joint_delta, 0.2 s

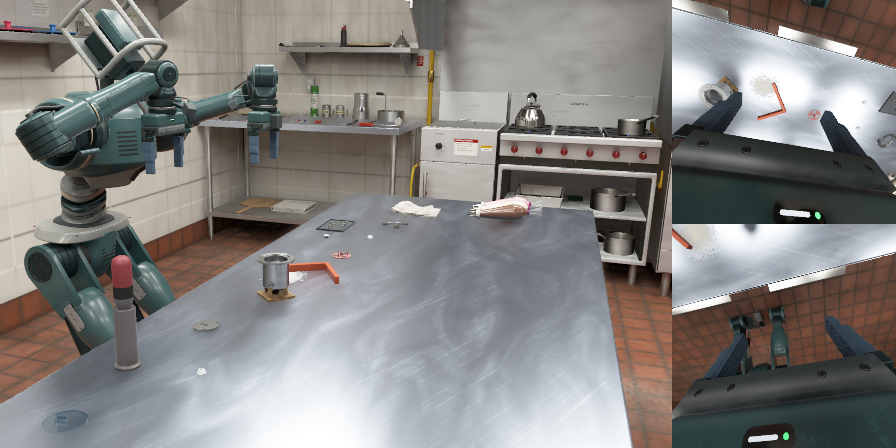R joints 97 57 -66 121 -70 113 -112, 350 -229 313, 0 0 -100, 1 -100 0, 109. L joints 107 18 -88 81 -75 100 -115, 478 45 306, -1 0 -100, 0 100 0, 110. Torso joints 353. Base. Camera 1222 -1566 553, -31 92 -24, 95 32 1

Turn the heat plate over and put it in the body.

R463522437528427426458491 L488504493512491486504500 T514
